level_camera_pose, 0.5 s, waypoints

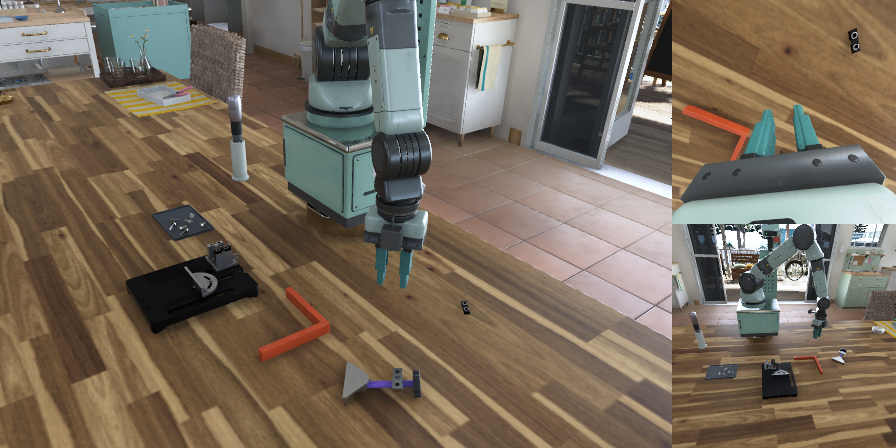R 100 521 778, 0 100 0, 96 0 -28, 28. Camera 613, 0 47 88, 100 -1 0
R525630445500600500596500472028

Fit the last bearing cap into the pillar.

R561633452500600500600500497024
